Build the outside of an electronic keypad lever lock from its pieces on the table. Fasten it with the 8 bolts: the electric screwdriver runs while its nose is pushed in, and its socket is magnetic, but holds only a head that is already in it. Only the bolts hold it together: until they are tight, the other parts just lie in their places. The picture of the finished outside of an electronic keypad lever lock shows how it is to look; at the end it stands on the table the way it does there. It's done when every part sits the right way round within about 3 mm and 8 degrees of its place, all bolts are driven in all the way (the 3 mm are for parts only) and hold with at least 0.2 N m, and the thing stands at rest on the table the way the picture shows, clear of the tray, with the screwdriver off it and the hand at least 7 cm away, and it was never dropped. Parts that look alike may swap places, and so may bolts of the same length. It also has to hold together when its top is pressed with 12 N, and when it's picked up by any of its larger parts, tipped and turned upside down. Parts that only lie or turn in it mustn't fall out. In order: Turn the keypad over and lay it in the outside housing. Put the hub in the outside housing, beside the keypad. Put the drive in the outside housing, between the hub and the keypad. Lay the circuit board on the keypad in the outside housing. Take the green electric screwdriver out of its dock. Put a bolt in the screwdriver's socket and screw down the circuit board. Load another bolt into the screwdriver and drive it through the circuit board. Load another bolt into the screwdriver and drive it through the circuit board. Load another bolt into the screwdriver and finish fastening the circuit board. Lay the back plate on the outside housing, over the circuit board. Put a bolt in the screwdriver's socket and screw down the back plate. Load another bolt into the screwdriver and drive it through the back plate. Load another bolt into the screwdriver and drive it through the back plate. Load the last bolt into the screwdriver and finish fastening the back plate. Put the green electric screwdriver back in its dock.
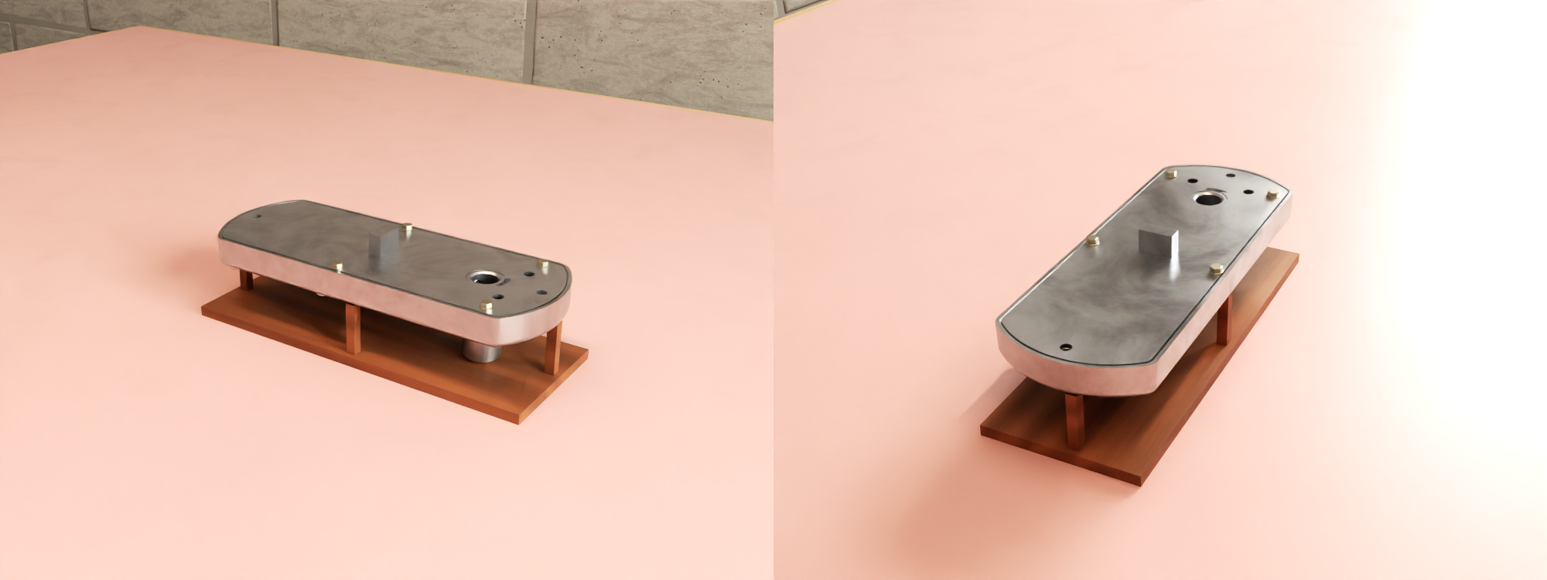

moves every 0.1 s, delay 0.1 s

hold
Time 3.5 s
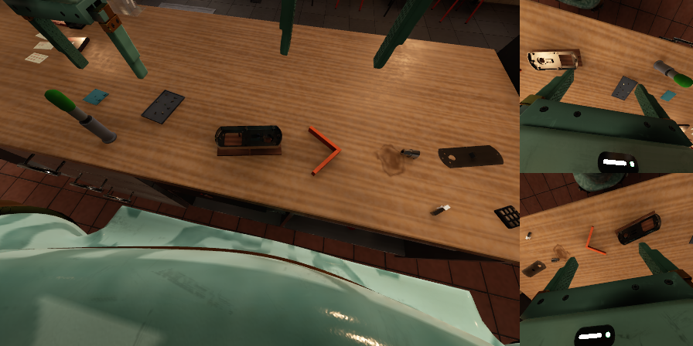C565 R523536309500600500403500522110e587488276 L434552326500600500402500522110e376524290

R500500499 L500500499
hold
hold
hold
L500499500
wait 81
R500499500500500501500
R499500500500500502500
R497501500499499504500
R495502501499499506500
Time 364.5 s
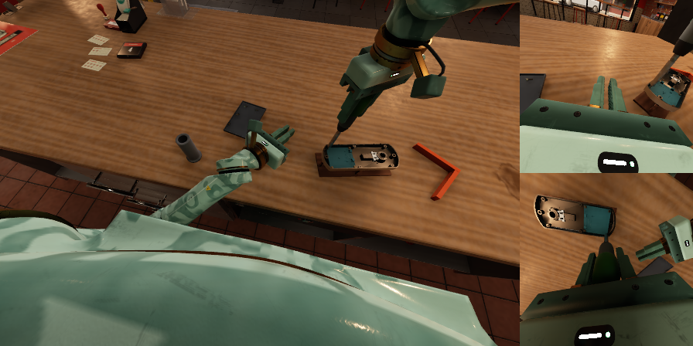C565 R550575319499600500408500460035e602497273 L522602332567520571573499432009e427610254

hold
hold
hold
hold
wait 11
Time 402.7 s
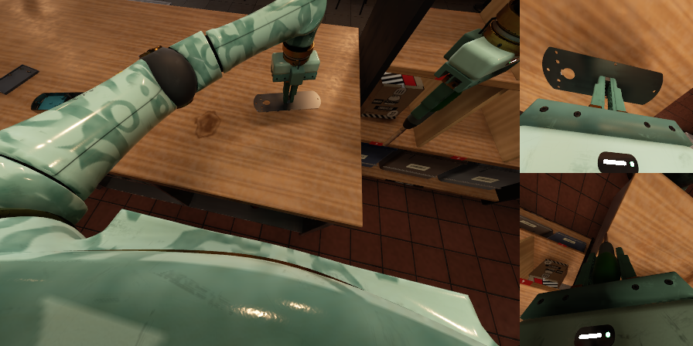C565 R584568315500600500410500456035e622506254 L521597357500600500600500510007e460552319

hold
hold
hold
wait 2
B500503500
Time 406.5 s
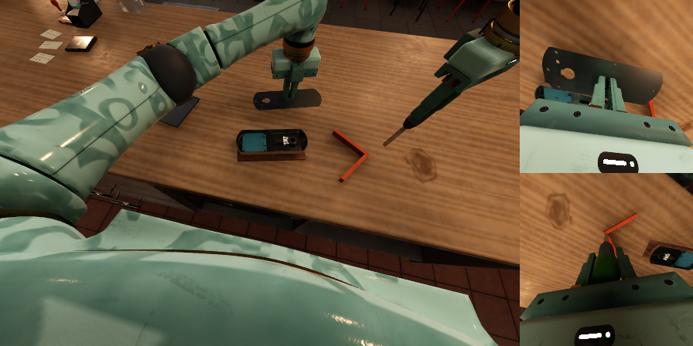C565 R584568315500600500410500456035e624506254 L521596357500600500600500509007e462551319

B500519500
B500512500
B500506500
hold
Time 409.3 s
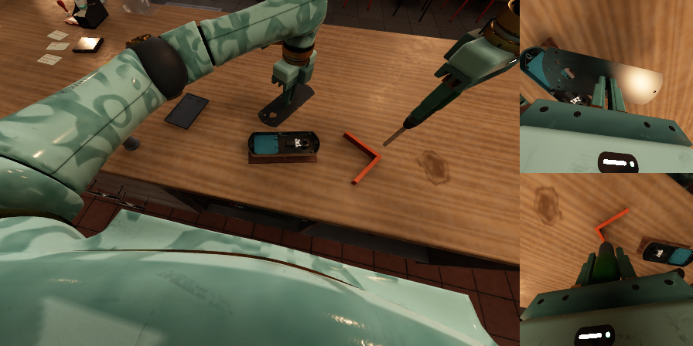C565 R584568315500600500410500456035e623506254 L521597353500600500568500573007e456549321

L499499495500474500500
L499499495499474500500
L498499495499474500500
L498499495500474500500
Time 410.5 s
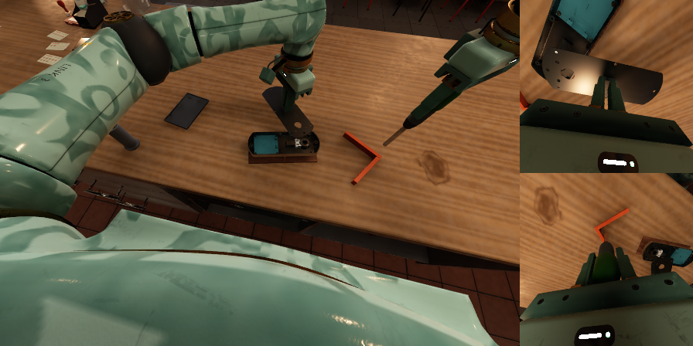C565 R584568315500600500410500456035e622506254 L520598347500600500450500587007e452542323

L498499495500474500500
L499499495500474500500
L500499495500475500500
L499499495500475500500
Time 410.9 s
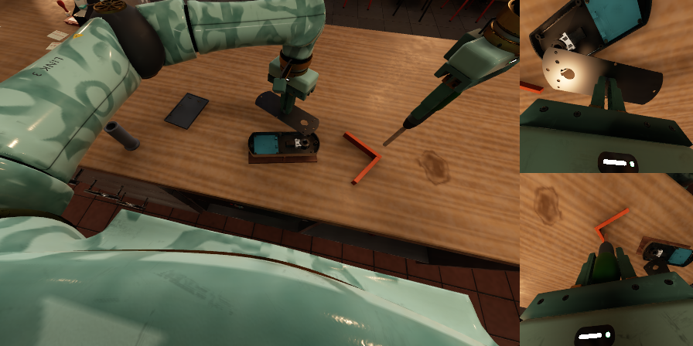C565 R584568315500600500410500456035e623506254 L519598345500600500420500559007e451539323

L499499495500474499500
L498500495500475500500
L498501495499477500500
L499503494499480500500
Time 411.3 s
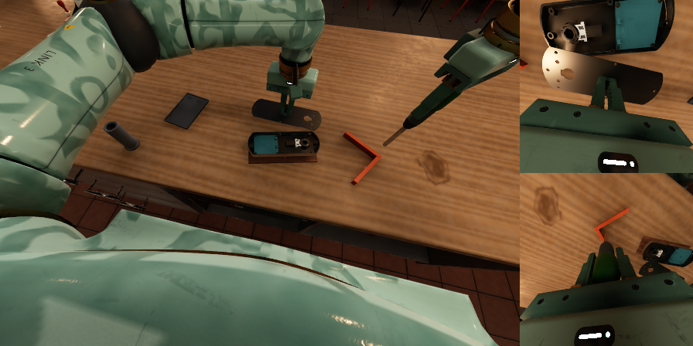C565 R584568315500600500410500456035e623506254 L519598344500600500403500524007e450537323

L499505495500485500500
L499507495501490500500
L499507495500495500500
L499505497500498499500
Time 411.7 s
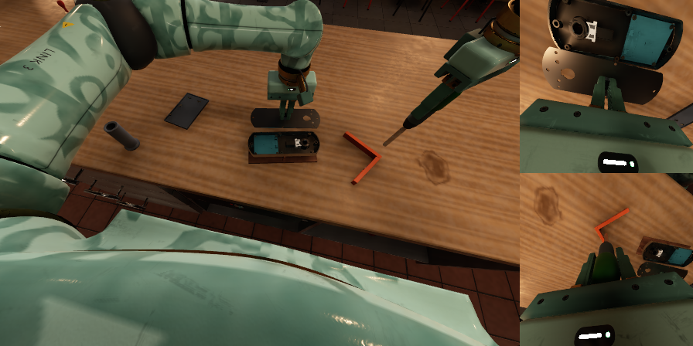C565 R584568315500600500410500456035e622506254 L519601342500600500400500499007e449536324

hold
L499499499500500500500
hold
hold
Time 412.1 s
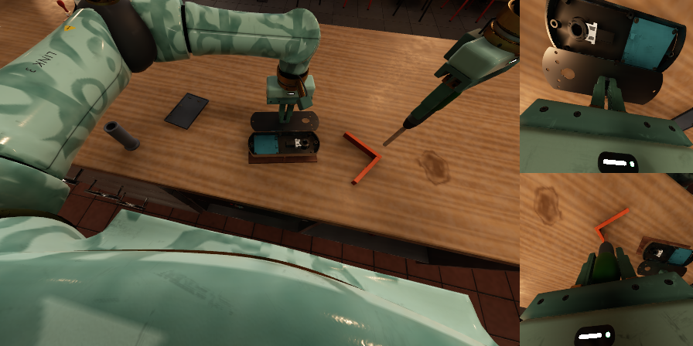C565 R584568315500600500410500456035e623506254 L518603341501600499400500498007e449537324

hold
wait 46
L499499496501500500500
L499499491502500500500
L499499484504501500500
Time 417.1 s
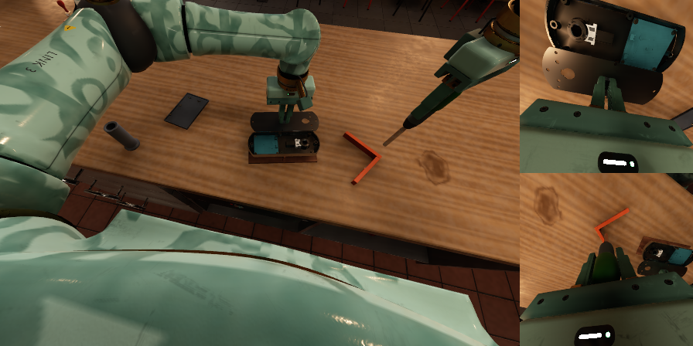C565 R584568315500600500410500456035e622506254 L518603340500600500400500498007e448537324

L498499478506501499500
L498499475506501499500
L497499476505501500500
L499501480504501500500
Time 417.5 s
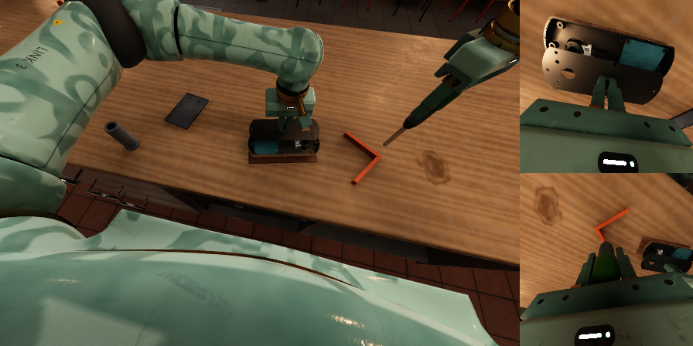C565 R584568315500600500410500456035e622506254 L518603333501600507400501499007e446535324

L499503486
L500504492
L500504497500500500500
L500502499
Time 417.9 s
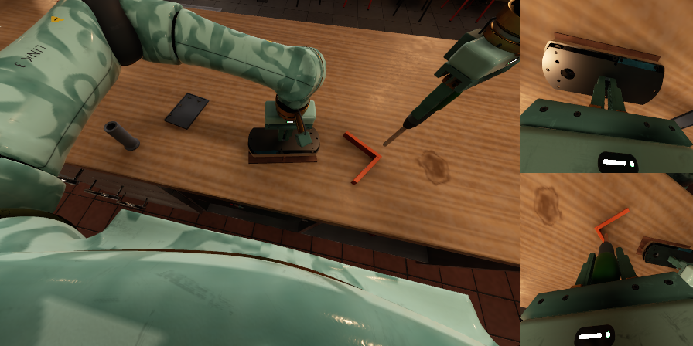C565 R584568315500600500410500456035e623506254 L517605326501599512400501500007e446535324

L499501500
hold
hold
hold
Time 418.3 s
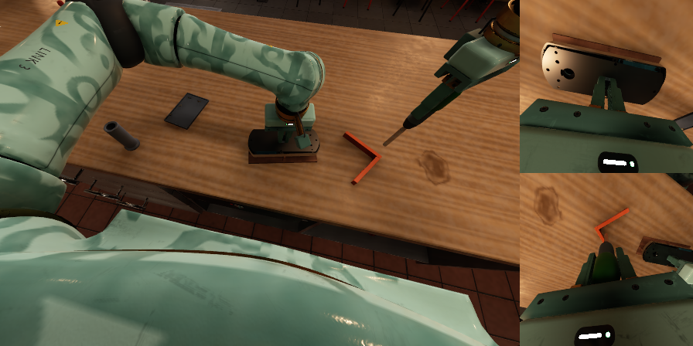C565 R584568315500600500410500456035e623506254 L517606326501599512400501500007e446536324

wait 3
L500499499
hold
L500499498
L500499498
L500499498
L500500497
L500500497
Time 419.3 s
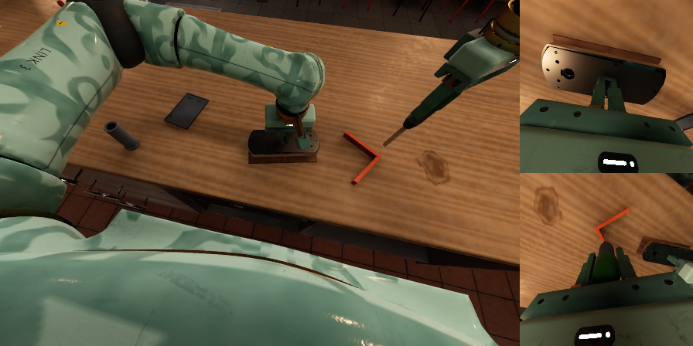C565 R584568315500600500410500456035e622506254 L518606325501599512400501500007e446536324

L500500497
L501500497500500500500
L502500497
L503500497
hold
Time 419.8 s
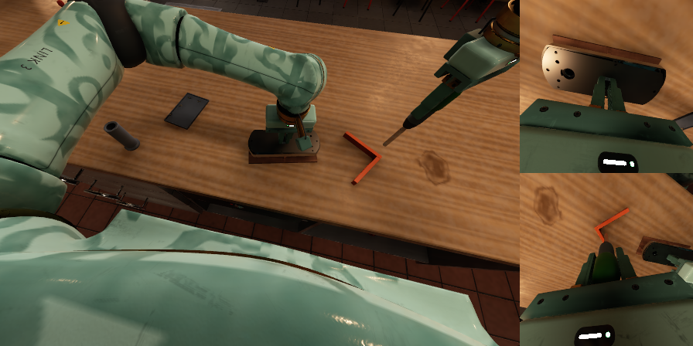C565 R584568315500600500410500456035e623506254 L518606325501599512400501500007e447536324

L502499497
L502499497500499500500
L502499496500498500500
hold
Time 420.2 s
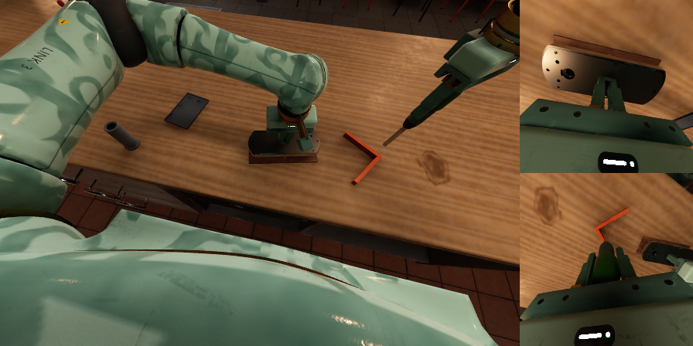C565 R584568315500600500410500456035e623506254 L518606324500599512400500498007e448535324

L502500497500499499500
L501499497499499499500
L501500497499499499500
L501500497498499499500
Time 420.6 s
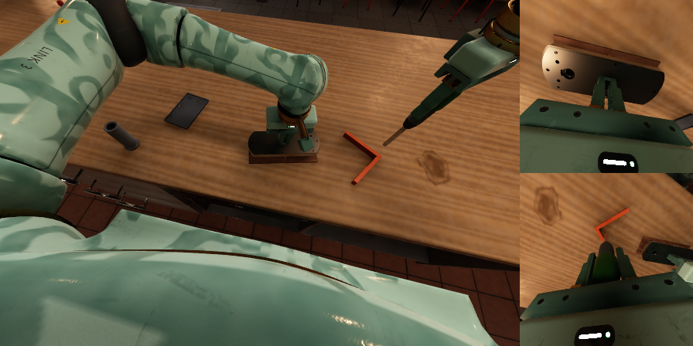C565 R584568315500600500410500456035e623506254 L518606324500599512400500497007e448535324

L501500497496499499500
L501500497496499499500
L501499498496499499500
L501500498496500500500
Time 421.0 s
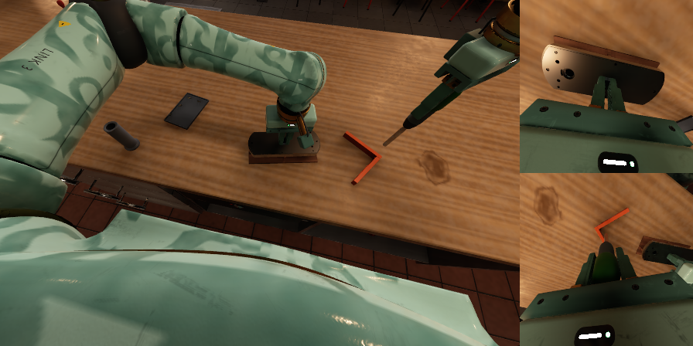C565 R584568315500600500410500456035e623506254 L518607324500600507400501496007e447536324

L501500498497500500500
L501500498498500499500
L500499498498500499500
L500499498497500500500
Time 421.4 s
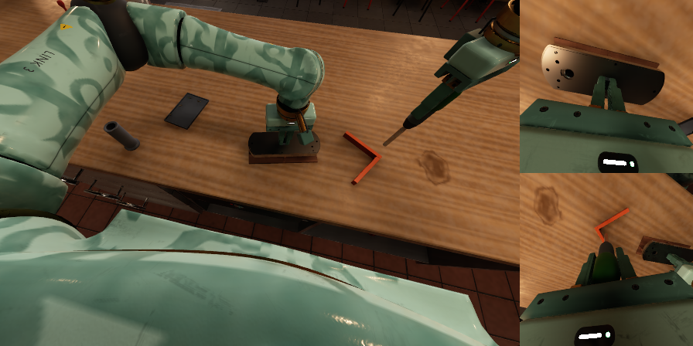C565 R584568315500600500410500456035e623506254 L518607324501600503400501496007e447537324

L500499499
L500500499498500500500
hold
hold
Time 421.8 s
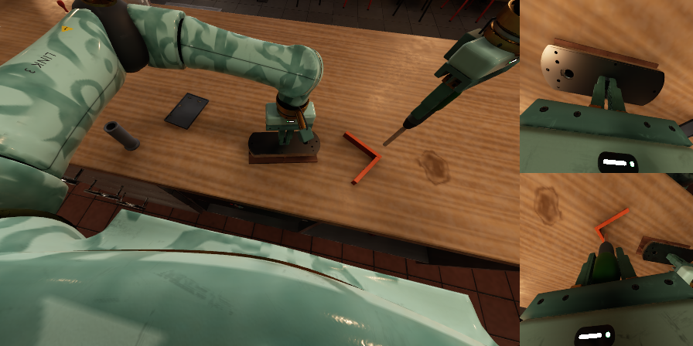C565 R584568315500600501410500456035e623506254 L518607324501600500400501496007e446538324

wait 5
L499500500
L499501500
hold
hold
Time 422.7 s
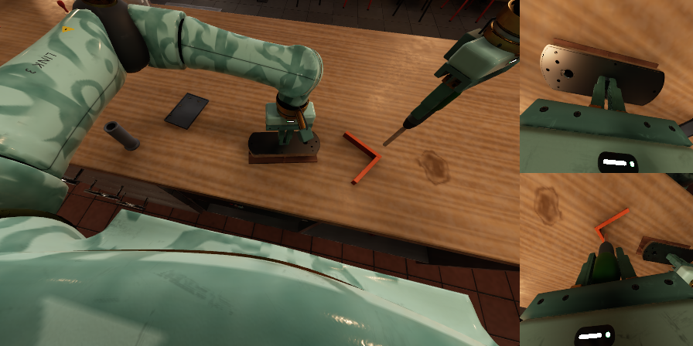C565 R584568316500600501410500456035e623506254 L518607324500600500400500496007e446538324

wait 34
L499502499500500500515
hold
hold
L500501500
L500500500
L500499500
L500495500
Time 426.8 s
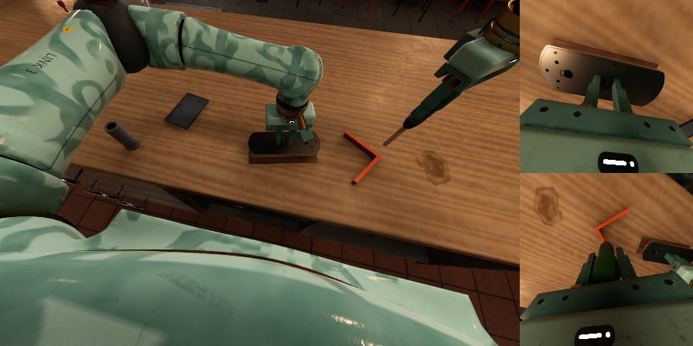C565 R584568316500600501410500456035e623506254 L518608324500600500400500497022e447538324

L500486500
L499481499
L499482499
L500487500
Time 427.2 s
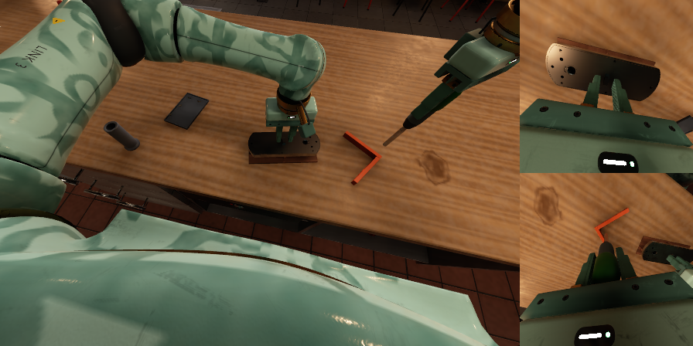C565 R584568315500600501410500456035e622506254 L518603324500600500400500496022e446534324

L500493500
hold
hold
hold
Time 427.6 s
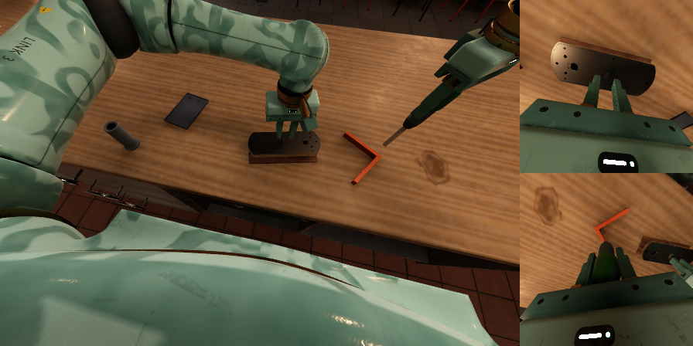C565 R584568315500600500410500456035e623506254 L518599324500600500400500496022e446532324

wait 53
L500497499
L500494499
L500490499
L499487499
L499487499
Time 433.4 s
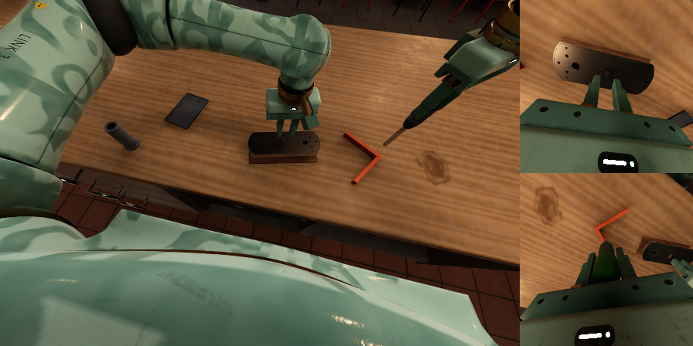C565 R584568315500600500410500456035e623506254 L518597324500600500400500496022e446530324

L500491500
L500495499
L500498499
hold
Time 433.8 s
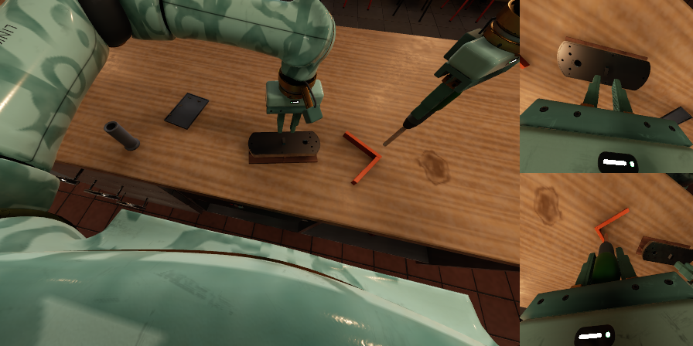C565 R584568315500600500410500456035e623506254 L518593324500600500400500496022e446528324

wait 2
B500502500
B500509500
B500522500
B500535500
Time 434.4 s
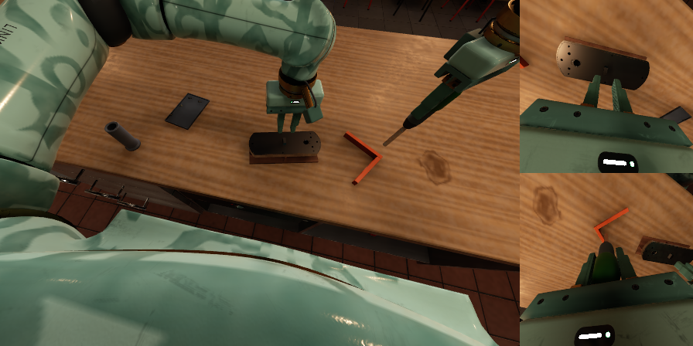C565 R584568316500600501410500456035e622506255 L517593324500600500400500497022e445528324

B500545500
L498499500 B500552500
B501556500
B501557500
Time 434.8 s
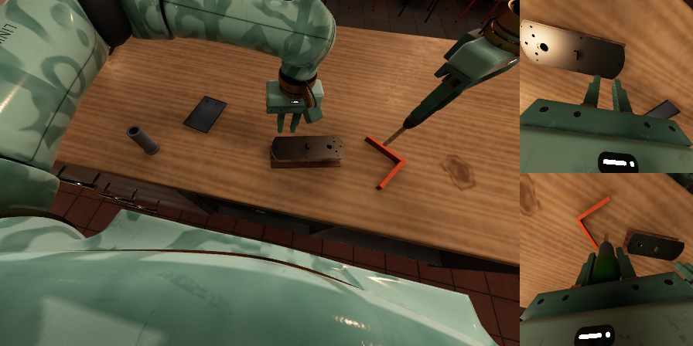C565 R584568316500600501410500456035e622506254 L518593324500600500400500496022e445528324

B500555500
B500549500
B500540500
B500529500
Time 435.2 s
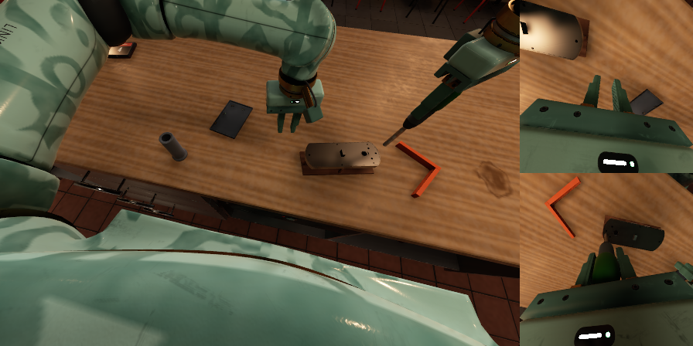C565 R584568315500600500410500456035e621506255 L518593324501600500400501496022e444528324

B500515500
hold
hold
hold
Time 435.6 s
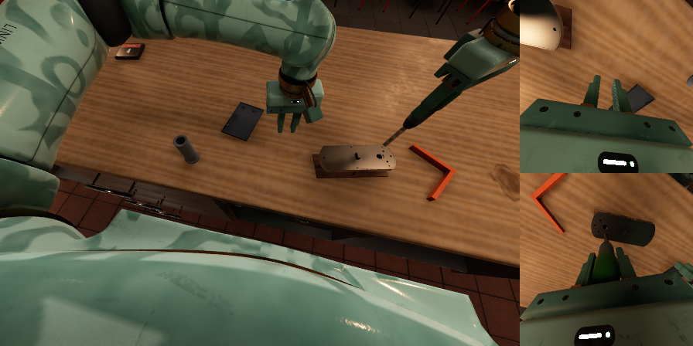C565 R584568315500600500410500456035e623506254 L518593324501600500400501497022e446528324

hold
hold
hold
hold
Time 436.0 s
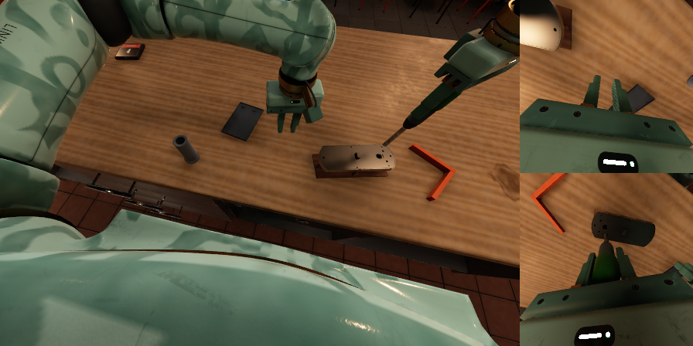C565 R584568315500600500410500456035e623506254 L518593324500600500400500496022e446528324

hold
hold
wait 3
L498500502500503500500
L497502505500506500500
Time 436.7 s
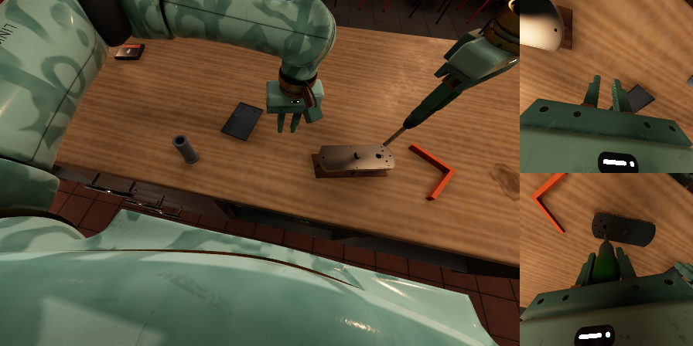C565 R584568315500600500410500456035e623506254 L518593324500600500400500496022e446528324

L495505510500512500500
L492507516500519500500
L489509522500525500500
L487511525500528500497
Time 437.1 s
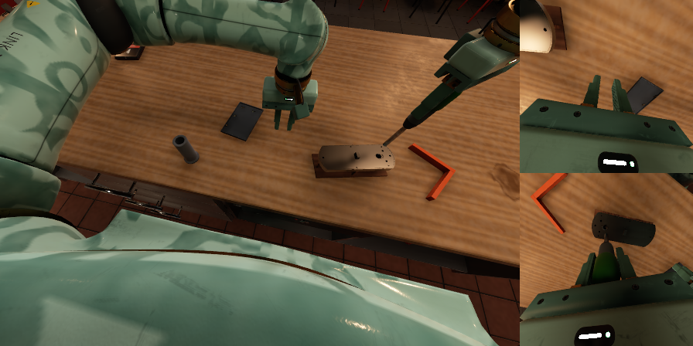C565 R584568315500600501410500456035e622506254 L515595329500600500401500515022e443531324

L486511526501530500507
L486510525501530500500
L487510525500530500500
L487511526500530500497
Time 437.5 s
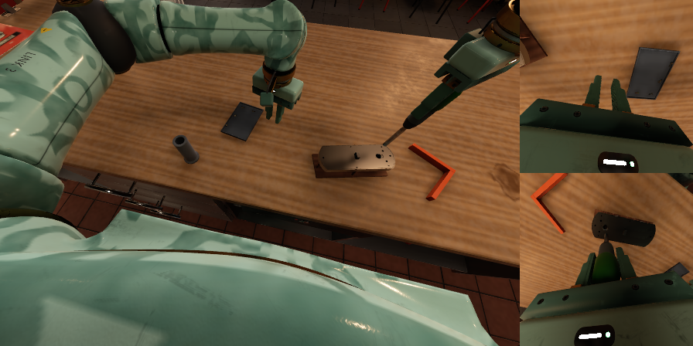C565 R584568315500600501410500456035e623506254 L510600340500600500418500557019e439539324

L487511526501530499507
L486511526501530499500
L487510526501530500500
L488510526501530500496
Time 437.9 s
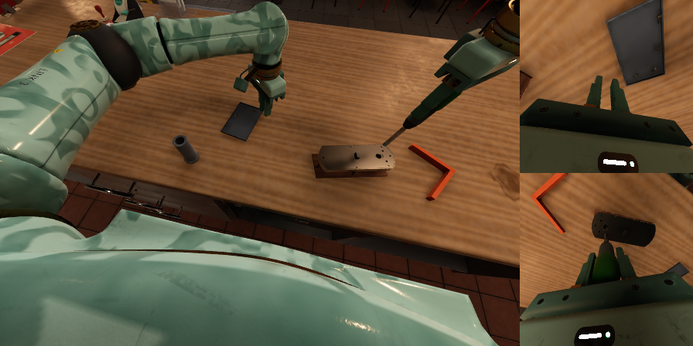C565 R584568315500600501410500456035e623506254 L504605352500600499452501588016e437546323

L489511524501529500500
L489513521501525500500
L492513516501519500500
L495513510501513500497
